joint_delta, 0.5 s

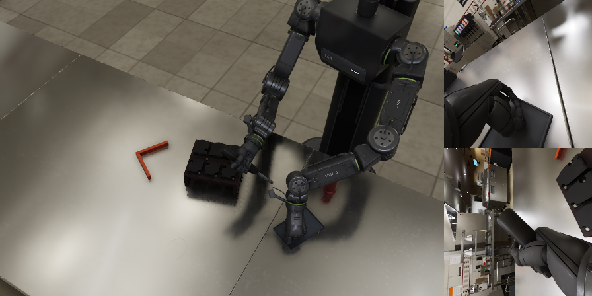R joints 37 -3 -31 76 -13 -30 161, 707 39 229, 67 67 31, 68 -39 -63, 0, tips 30 55 85, 17 30 59, 5 29 59, -8 25 56, -18 25 53. L joints 66 23 -87 54 36 -67 97, 674 233 1, 6 -6 -100, -66 -75 0, 0, tips 15 -34 90, 17 -44 91, 6 -37 55, -8 -34 50, -18 -34 45. Torso joints 688. Base. Camera 1339 598 1326, -45 -46 -76, -71 71 0

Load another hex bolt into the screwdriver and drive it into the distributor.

R501501499503503495499500t498503498i501508488m500509489r499512488l498510485 L505508502517502490499501t500497499i499502499m500499499r499499498l500500499 B500500500
